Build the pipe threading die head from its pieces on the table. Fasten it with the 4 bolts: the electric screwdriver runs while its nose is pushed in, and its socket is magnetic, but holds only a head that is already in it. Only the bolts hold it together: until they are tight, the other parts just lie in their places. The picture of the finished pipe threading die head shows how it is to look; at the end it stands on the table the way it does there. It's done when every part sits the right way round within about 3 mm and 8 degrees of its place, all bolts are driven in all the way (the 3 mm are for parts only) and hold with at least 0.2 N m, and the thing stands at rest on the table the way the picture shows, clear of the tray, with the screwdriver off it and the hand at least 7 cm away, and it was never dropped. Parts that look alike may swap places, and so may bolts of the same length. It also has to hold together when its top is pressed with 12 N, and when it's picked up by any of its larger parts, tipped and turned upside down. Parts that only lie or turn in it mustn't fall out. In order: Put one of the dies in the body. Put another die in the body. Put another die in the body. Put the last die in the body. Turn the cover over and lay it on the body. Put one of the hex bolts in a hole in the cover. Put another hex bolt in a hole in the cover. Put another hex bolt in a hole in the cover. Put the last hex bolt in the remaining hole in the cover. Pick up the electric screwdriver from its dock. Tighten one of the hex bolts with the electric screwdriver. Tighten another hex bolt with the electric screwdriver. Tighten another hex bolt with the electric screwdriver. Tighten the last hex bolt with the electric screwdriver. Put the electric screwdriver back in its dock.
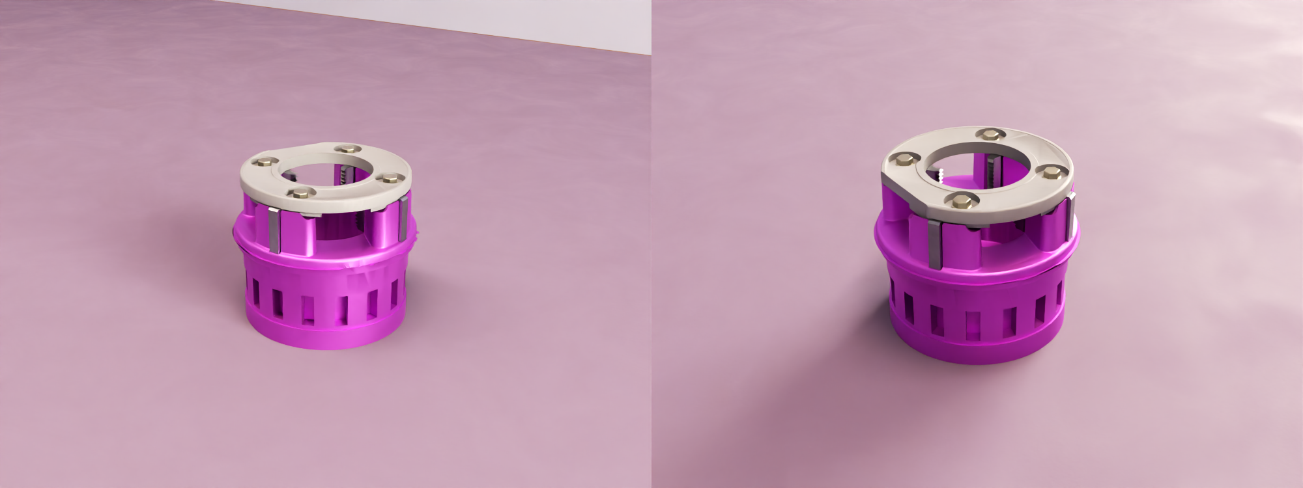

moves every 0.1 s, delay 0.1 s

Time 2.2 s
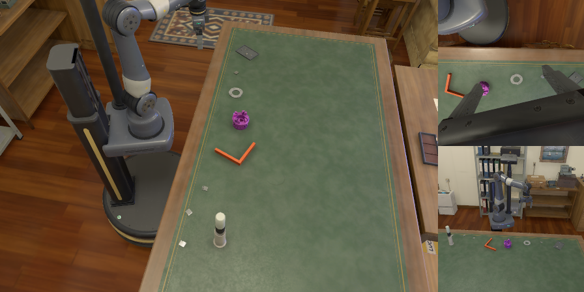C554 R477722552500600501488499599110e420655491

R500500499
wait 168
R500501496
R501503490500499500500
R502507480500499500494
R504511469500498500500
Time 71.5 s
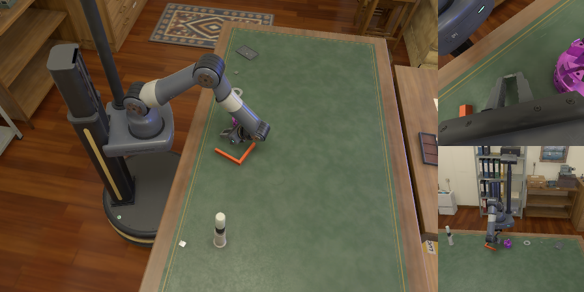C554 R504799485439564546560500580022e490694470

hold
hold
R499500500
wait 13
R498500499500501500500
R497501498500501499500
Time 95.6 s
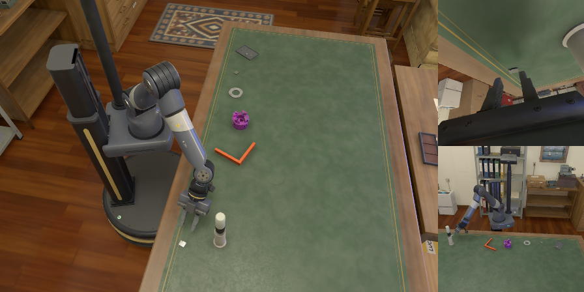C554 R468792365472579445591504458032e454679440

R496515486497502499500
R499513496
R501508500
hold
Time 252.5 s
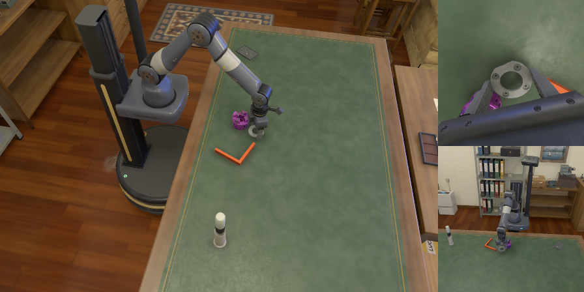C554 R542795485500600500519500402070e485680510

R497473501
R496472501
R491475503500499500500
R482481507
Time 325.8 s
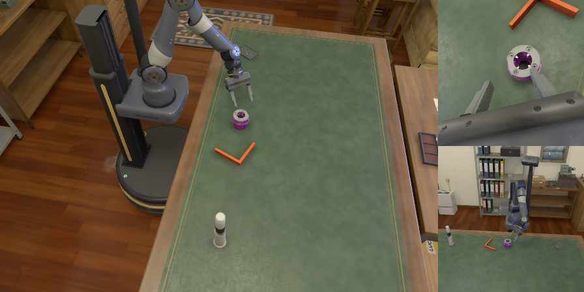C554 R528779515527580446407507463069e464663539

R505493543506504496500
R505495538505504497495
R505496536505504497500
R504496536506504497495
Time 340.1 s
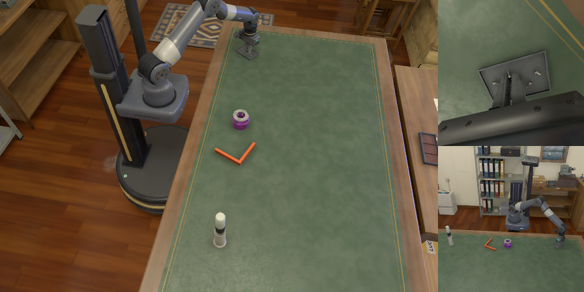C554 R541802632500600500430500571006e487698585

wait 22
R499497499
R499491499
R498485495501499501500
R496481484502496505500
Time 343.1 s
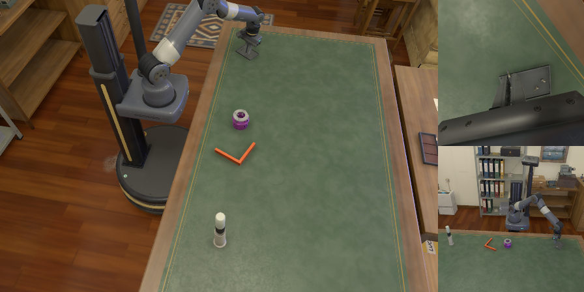C554 R537792617487599506424486563006e486690576

R492487456510492510500
R493489462510494508500
R492490466509496507500
R493490465511496506500
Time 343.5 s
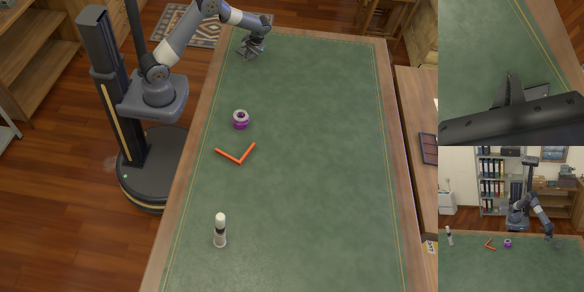C554 R534787600473594518421467551006e487683563

R494489461513496505500
R494490457515497504500
R494490456517498503500
R493491455519499502500
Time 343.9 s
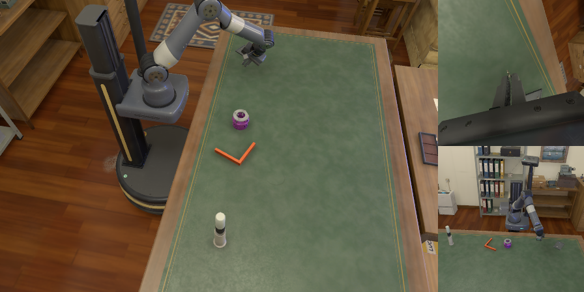C554 R532783582465587536421452539006e488679550

R492492456520501500500
R493491456520503497500
R496491456521504495500
R497492455521505493500
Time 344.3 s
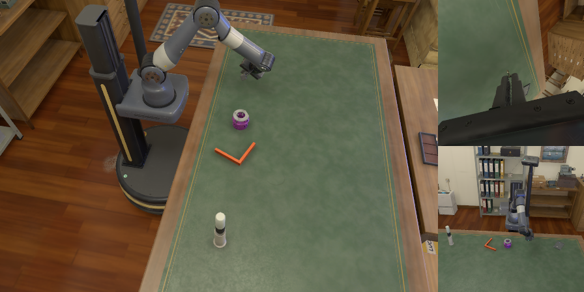C554 R529779563469573561421445525006e487678534

R497494454520507491500
R497495455519508488500
R497496454518510486500
R499497453517511484500
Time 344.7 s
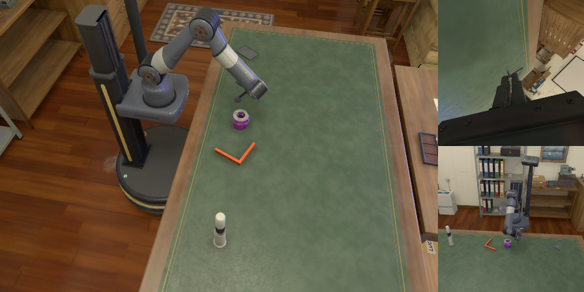C554 R528776543487554583414452518006e486679516

R500497452516512481500
R500497454514514479500
R499498455511515478500
R498499455508515478500
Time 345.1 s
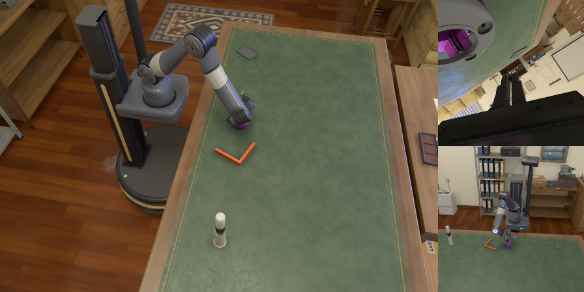C554 R528775523518534592408473528006e482683498

R496501459506513480500
R497506475503508487500
R499509491
R500506499500500499500
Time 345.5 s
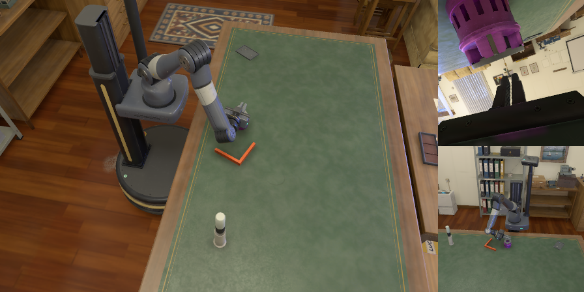C554 R527777508539521590409493541006e477689484

R499502501
hold
hold
hold
hold
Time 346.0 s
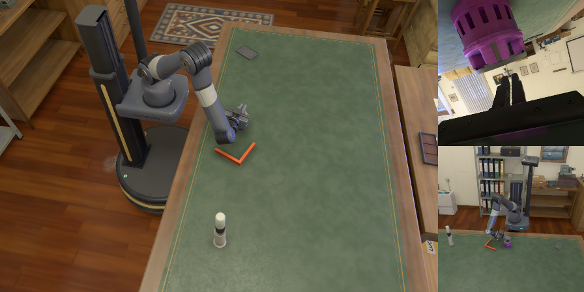C554 R527778508539521590409493541006e478691483

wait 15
R500500501
R500503502
R499505502
R499505501
R499505500
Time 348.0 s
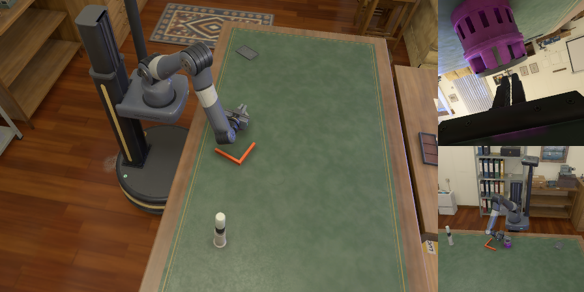C554 R527780509539520590409493541006e479692483

R500506500
R500505500
R499503501
R499501501
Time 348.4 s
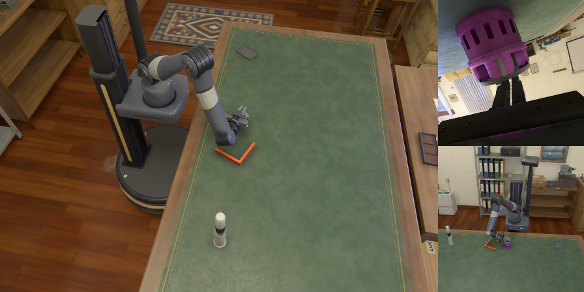C554 R527782509539520590409493541006e480693482

R500500500
hold
R500500501
R499500502
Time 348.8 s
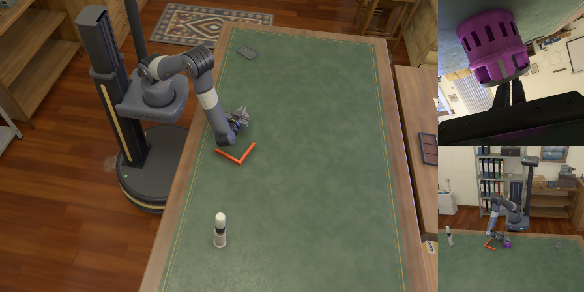C554 R528782509539520590409493541006e480694482

R498500501
R498500500
R499500499
R499500498
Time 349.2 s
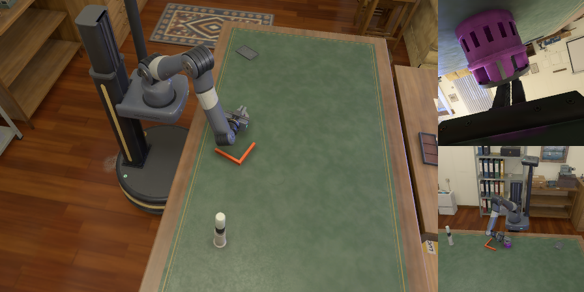C554 R527782509539520590409494541006e480694482

R500500498
R500500499
R501500500
hold
R499500501
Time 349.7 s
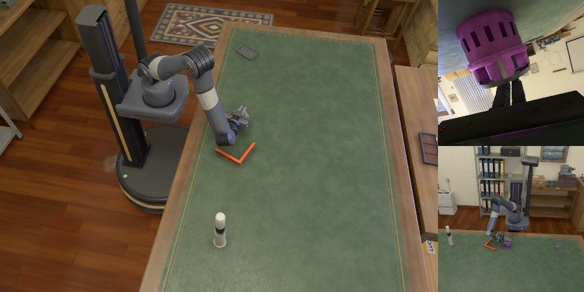C554 R528783509538520590409493541006e480694482

R498500501
R498500500
R498500499
R498500498500500501500
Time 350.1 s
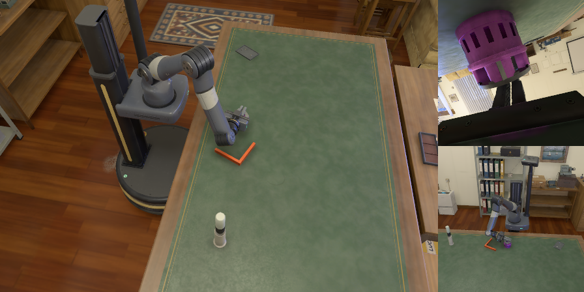C554 R527783509539520590409493541006e480694482

R499500498
hold
R499501499
hold
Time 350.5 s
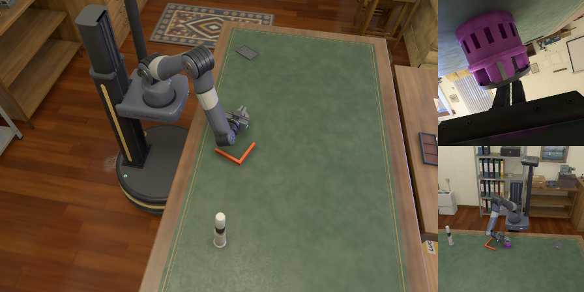C554 R527783509539520590409493541006e480694482

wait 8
R499500500
hold
R499500499
hold
R499501499
hold
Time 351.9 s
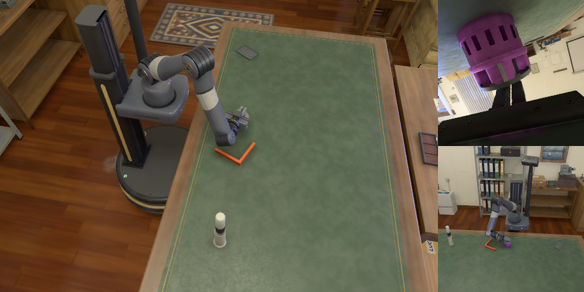C554 R527783509539521590409493541006e480694482

hold
R500501499
R499501499
hold
R499501499
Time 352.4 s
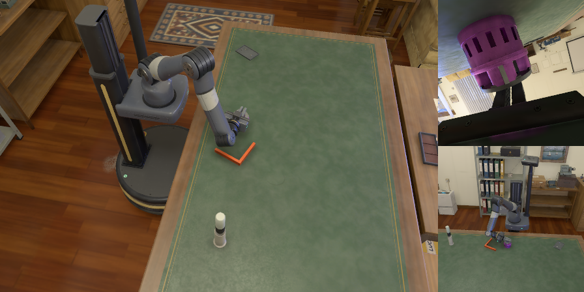C554 R527784509539520590409493541006e480695482

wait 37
R499501499499500500514
R499501499499500500507
hold
hold
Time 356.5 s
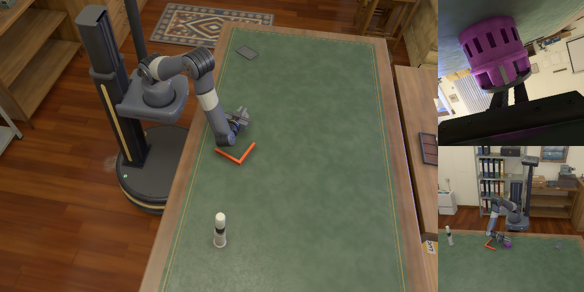C554 R527784509539520590409493541013e480695481

hold
R499496501
R499490502500500502500
R498484510501498509500
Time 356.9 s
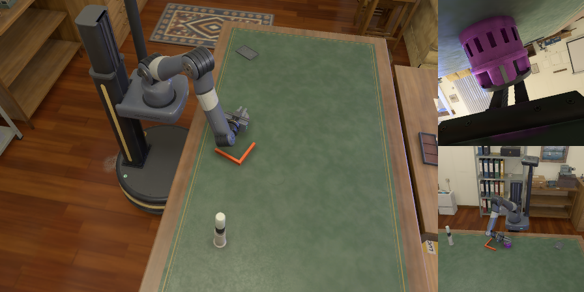C554 R527783509539521590409493541013e480694482

R497483520501496519500
R497487528501495526500
R497494530500495529500
R498498531498496531500
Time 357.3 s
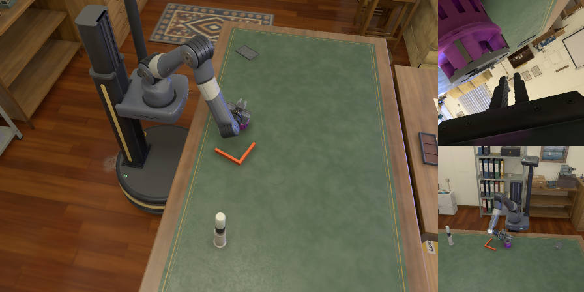C554 R527777516528528592412470536013e479687490

R498498530496497531500
R498497532494497530500
R498498533492498529500
R498498533489499529500
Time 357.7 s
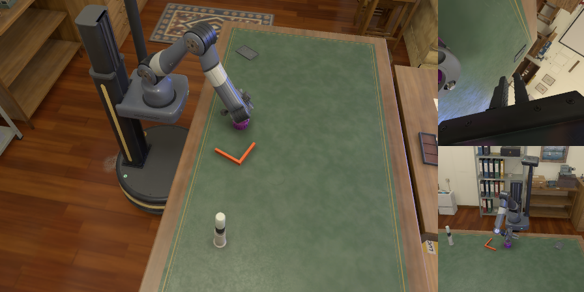C554 R526776530507541591433435535013e482682501

R496499532488500528500
R497501532486502527500
R500502532484503526500
R500503533482505525500
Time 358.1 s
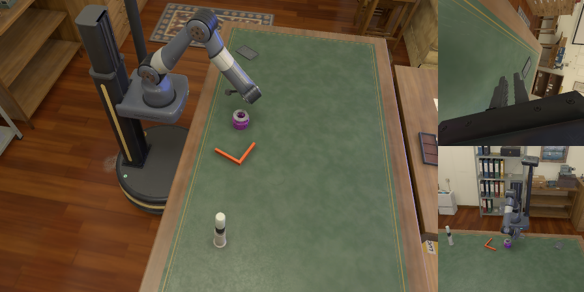C554 R525776545486555582465419548013e484678515

R500505533481506524500
R500504534480508521500
R500504535478509519500
R499504535477511517500
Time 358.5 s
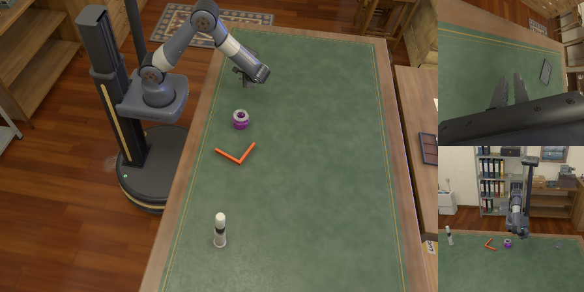C554 R526778560470568567499430571013e486677528

R500506535477512515500
R501506535476514513500
R502507535476516510500
R501508534477517507500
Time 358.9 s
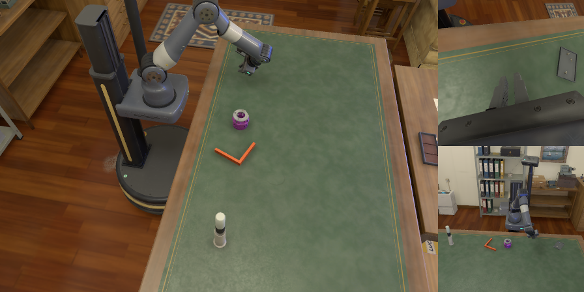C554 R526781576462580546527462589013e487677542

R500510535477518506500
R500510536478520503500
R500509538479522500500
R501507538481523498500
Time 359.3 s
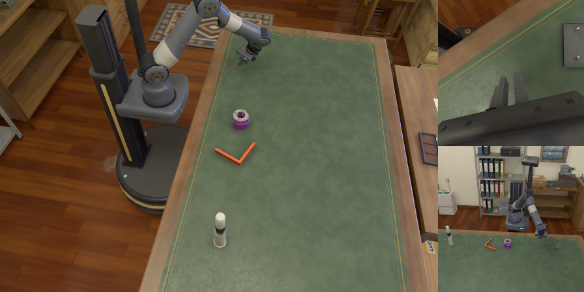C554 R527785591463589526552496585013e486679555

R502507536482524497500
R504507536484525496500
R505507537486526494500
R505506535488526492500
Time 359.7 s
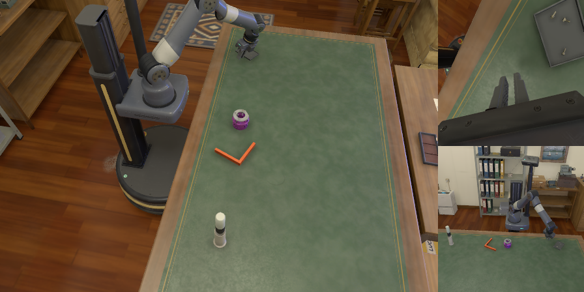C554 R528789608473596512579515560013e485683567

R505506535489527491500
R505506536491528491500
R505507537494528490500
R504509533496525490500
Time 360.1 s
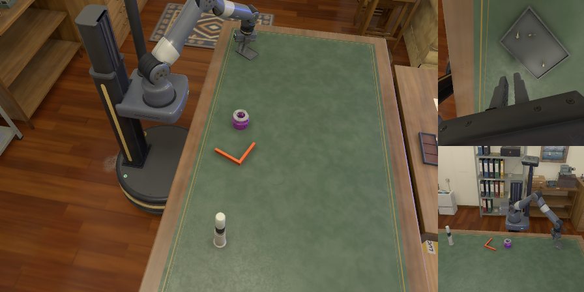C554 R531792624488599502597512521013e482688578

R503512527498522492500
R502513516499514495500
R501512505
R500507500
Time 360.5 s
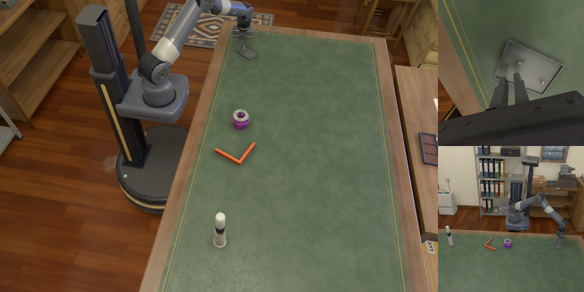C554 R532797636499600499599501489013e481693586

hold
R499500499
hold
hold
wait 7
